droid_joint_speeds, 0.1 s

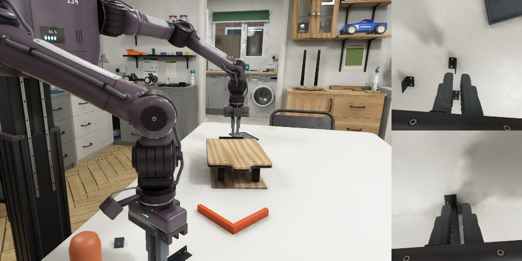R joints 73 16 -106 53 -64 -1 49, 562 -142 26, -1 -1 -100, -98 18 1, 13. L joints 76 76 -115 53 -55 19 14, 358 676 71, 0 0 -100, 86 51 0, 10. Torso joints 787. Base. Camera 859 -492 395, -51 83 -25, 85 52 1

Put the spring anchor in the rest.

[-0.06, -0.06, -0.02, -0.13, 0.05, 0.02, -0.05, 0.88, 0.00, 0.00, 0.00, 0.00, 0.00, 0.00, 0.00, 0.91, 0.000, 0.000, 0.000, 0.00]
